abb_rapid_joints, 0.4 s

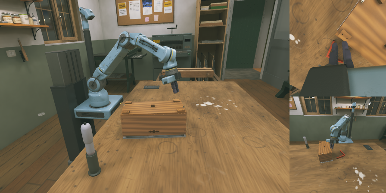R joints 2 39 -33 77 8 60 -24, 656 -241 191, 28 -17 -95, -50 -86 1, 11. Torso joints 405. Base. Camera 661 -1092 479, -20 91 -35, 98 19 -5
MoveAbsJ [2.1,39.2,-33.0,77.3,8.0,59.5,-23.7], vmax, fine, tool0;
g_MoveTo 11.0;
Set_torso [405.2];
Set_base [0.0,0.0,0.0];

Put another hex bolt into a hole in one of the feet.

MoveAbsJ [-3.8,32.4,-28.3,84.9,0.7,67.5,-37.1], vmax, fine, tool0;
Set_base [0.0,-0.1,0.0];
